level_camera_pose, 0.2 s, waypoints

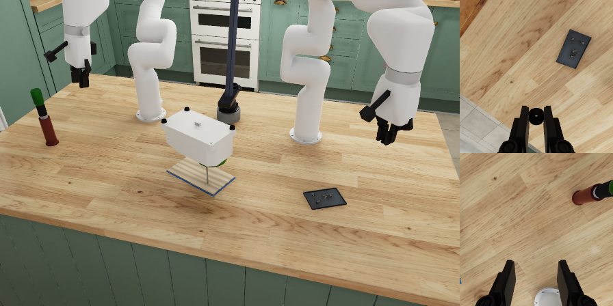R -509 537 1199, -13 98 -13, -70 1 72, 47. L 396 515 815, 0 100 -1, -52 1 86, 16. Camera 815, 0 58 82, 100 0 0
R373634550487598487430501572047 L599629454500600499448501586016

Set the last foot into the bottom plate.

R359634553483598486437500577052 L586629457500600500440500580014
